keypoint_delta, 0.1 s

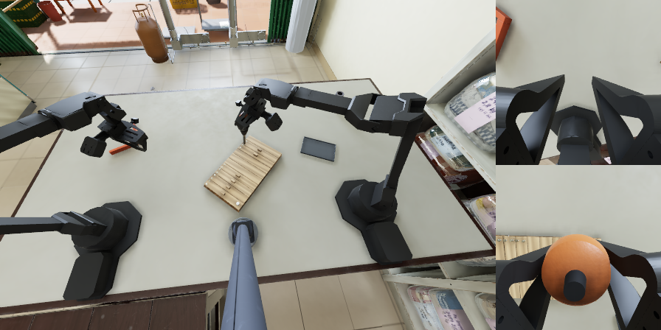R -16 516 479, -27 95 17, 52 0 85, 38. L -385 502 360, 0 100 1, 92 1 -39, 34. Head -6 60. Camera 652, 0 87 50, 100 0 0

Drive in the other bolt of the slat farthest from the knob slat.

R500500500502501504498501496 L500500500496500502504501498
